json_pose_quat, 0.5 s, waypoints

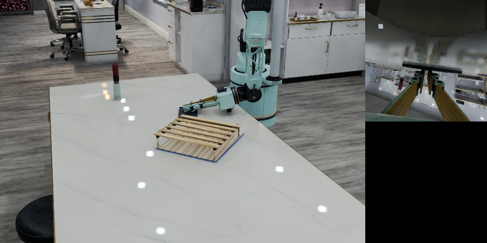R 529 337 26, 92 -31 -26, 32 95 1, 11. Base. Camera 1115 2313 786, -25 -89 -38, -96 28 -1
{"arm": {"position": [0.529, 0.337, 0.026], "rotation": [0.601, 0.130, 0.783, -0.095], "gripper": 0.011}, "base": [0.000, 0.000, 0.000]}

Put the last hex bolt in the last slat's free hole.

{"arm": {"position": [0.529, 0.336, 0.022], "rotation": [0.600, 0.129, 0.783, -0.097]}}
